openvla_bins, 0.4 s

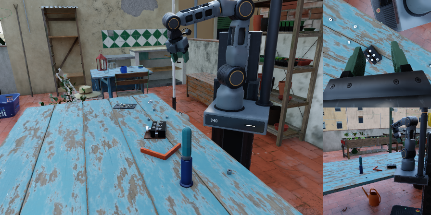R 96 -243 1141, 28 76 59, 83 11 -54, 52. Base. Camera 1277, -3 -95 -32

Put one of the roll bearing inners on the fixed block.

99 133 193 150 139 116 111 128 128 128
